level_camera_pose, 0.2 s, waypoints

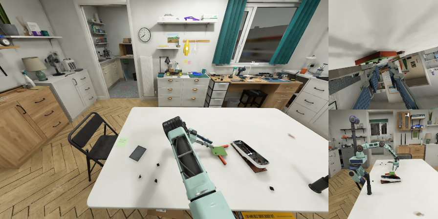R 343 668 555, 92 32 -24, 25 0 97, 26. Base. Head 1 33. Camera 725, 0 54 84, 100 0 0
R586667389592532476525500597026 B500500500 E500500

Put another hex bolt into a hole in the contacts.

R586667389591532475526499597026
